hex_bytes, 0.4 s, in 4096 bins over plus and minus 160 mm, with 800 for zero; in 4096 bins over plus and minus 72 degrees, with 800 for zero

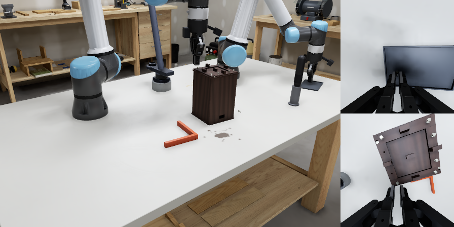R 101 301 1171, 0 100 0, 20 0 -98, 11. L 760 513 1583, 7 99 10, -58 12 -81, 6. Camera 544, 0 42 91, 100 0 0

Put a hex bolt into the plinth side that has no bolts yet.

7FA7FF7BE800800800DF0800801800800800800EAF
